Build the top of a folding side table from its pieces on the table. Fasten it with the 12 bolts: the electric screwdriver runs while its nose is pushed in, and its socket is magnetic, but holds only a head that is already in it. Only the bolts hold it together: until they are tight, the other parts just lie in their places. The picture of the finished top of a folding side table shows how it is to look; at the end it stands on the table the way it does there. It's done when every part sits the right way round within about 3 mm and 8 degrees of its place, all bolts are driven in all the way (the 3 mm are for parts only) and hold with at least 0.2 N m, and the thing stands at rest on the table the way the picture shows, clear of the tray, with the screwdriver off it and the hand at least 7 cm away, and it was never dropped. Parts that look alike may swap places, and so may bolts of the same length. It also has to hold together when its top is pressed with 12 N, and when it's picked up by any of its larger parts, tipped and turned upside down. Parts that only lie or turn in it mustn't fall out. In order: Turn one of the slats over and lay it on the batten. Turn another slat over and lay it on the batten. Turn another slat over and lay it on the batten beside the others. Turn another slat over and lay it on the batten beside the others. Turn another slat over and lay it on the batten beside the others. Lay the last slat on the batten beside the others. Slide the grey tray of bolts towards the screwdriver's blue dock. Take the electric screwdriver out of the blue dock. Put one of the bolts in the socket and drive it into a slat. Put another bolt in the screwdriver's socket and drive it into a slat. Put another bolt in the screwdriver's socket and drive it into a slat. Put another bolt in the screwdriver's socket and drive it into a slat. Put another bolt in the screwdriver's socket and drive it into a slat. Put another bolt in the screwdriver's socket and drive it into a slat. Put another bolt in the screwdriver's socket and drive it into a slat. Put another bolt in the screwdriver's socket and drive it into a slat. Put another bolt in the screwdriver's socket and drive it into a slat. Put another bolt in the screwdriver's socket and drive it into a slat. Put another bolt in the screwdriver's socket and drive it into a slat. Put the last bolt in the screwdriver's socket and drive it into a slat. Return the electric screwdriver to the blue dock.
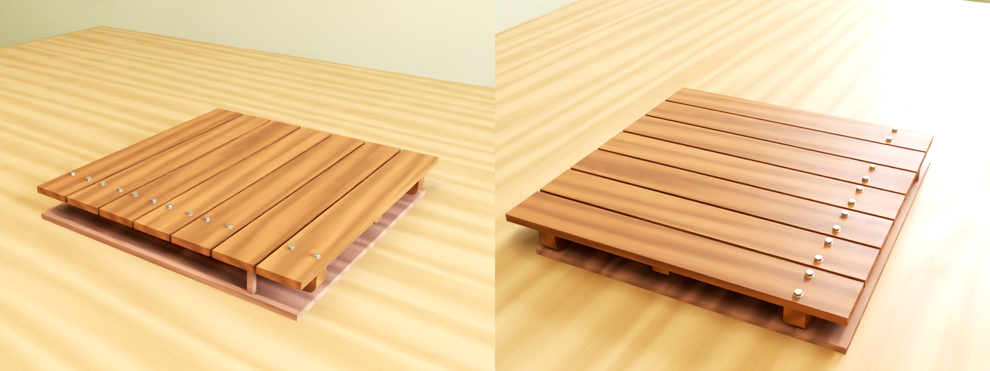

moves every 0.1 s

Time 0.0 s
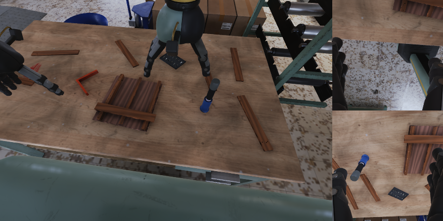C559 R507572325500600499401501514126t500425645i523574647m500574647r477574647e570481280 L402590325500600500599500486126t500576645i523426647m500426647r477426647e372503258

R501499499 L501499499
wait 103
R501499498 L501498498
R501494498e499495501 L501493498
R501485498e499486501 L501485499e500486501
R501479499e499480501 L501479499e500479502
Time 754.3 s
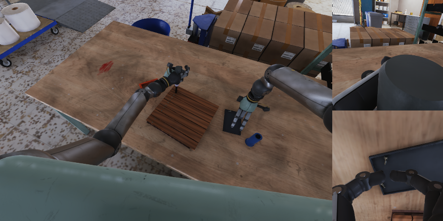C559 R606689358500600500457500410005t500488629i523602629m500510631r477603629e613584293 L529649411574497567567498426000t500500638i523531553m500517577r477534548e448628294

Lt500485493i498459468m502472443r502454471
Lt500487494i498459468m502473443r502454471
Lt500486494i498459468m502473443r502454471
Li498459468m502473443r502454471
Lt500485493i498459468m502473443r502454471
Li498459468m502473443r502454471
Lt500487494i498459468m502473443r502454471
Lt500494497i498459468m502473443r502454471
Lt500496498i498459468m502473443r502454471
Li498459468m502473443r502454471
Lt500491496i498459468m502472443r502454471
Lt500489496i498459468m502470443r502454471
Lt500488495i498459468m502471443r502454471
Lt500487495i498459468m502472443r502454471
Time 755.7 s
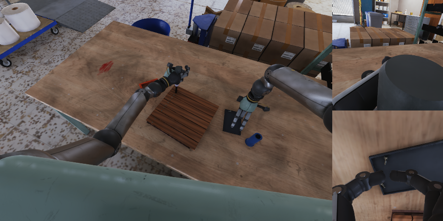C559 R606689358500600500457500410005t500488629i523602629m500510631r477603629e613584293 L529649411574497567567498426000t500500638i523531553m500517577r477534548e448628294

Li498459468m502470442r502454471
Lt500486494i498459468m502471442r502454471
Lt500486494i498459468m502472440r502454471
Lt500485493i498459468m502471443r502454471
Lt500485493i498459468m502471442r502454471
Lt500484493i498459468m502473440r502454471
Lt500486494i498459468m502471443r502454471
Lt500488495i498459468m502471442r502454471
Lt500494497i498459468m502473440r502454471
Lt500496498i498459468m502473440r502454471
Li498459468m502471443r502454471
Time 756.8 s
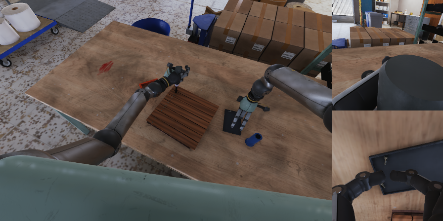C559 R606689358500600500457500410005t500488629i523602629m500510631r477603629e613584293 L529649411574497567567498426000t500502639i523531553m500517577r477534548e448628294

Lt500490496i498459468m502471443r502454471
Lt500489495i498459468m502472443r502454471
R499500499501501500500 Lt500488495i498459468m502472440r502454471
R500502499501503500500 Lt500487495i498459468m502471443r502454471
R501503499500504500500 Lt500487494i498459468m502471443r502454471
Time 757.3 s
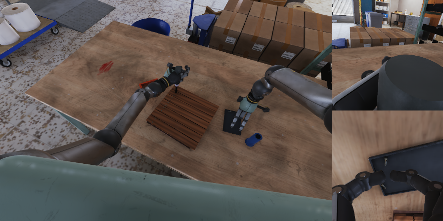C559 R606690358500600501454500411005t500488629i523602629m500510631r477603629e613584293 L529649411574497567567498426000t500500638i523531553m500517577r477534548e448628294

R501504499500505500500 Lt500486494i498459468m502472443r502454471
R500505499500506500500 Lt500486494i498459468m502474441r502454471
R500505499500506500500 Lt500485493i498459468m502472443r502454471
R500504499500504500500 Lt500485493i498459468m502473443r502454471
